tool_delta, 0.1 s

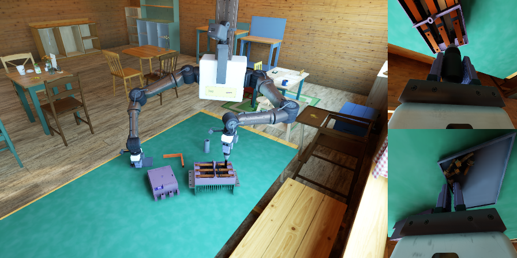R -359 1004 1170, 5 100 0, 3 0 100, 9. L 189 759 1025, 0 100 0, 47 0 88, 37. Base. Camera 1024, 0 53 85, 100 0 0

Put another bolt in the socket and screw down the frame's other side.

R500500505500500500501 L500500501500500500464 B500500500
